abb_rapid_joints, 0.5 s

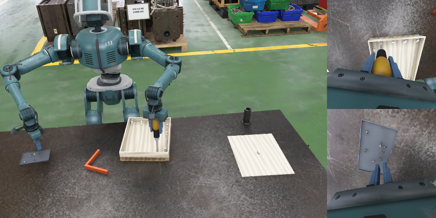R joints 78 56 -102 87 -96 67 88, 479 -343 47, 0 0 -100, -82 -57 0, 10. L joints 82 39 -81 66 -97 90 1, 583 291 177, 2 -1 -100, -42 -91 0, 36. Torso joints 401. Base. Camera 1708 281 1035, -84 4 -55, 7 100 -4
T_ROB_R: MoveAbsJ [77.7,55.9,-101.9,86.5,-96.3,67.4,88.4], vmax, fine, tool0;
T_ROB_R: g_MoveTo 9.5;
T_ROB_L: MoveAbsJ [82.0,38.9,-81.4,65.6,-97.1,89.5,1.3], vmax, fine, tool0;
T_ROB_L: g_MoveTo 35.9;
Set_torso [401.0];
Set_base [0.0,0.0,0.0];

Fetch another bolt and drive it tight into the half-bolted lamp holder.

T_ROB_R: MoveAbsJ [75.0,54.0,-102.2,83.6,-97.0,64.8,88.4], vmax, fine, tool0;
T_ROB_R: g_MoveTo 9.8;
T_ROB_L: MoveAbsJ [81.6,38.5,-81.5,64.8,-97.1,89.1,0.8], vmax, fine, tool0;
T_ROB_L: g_MoveTo 0.2;
Set_base [0.0,0.1,0.0];
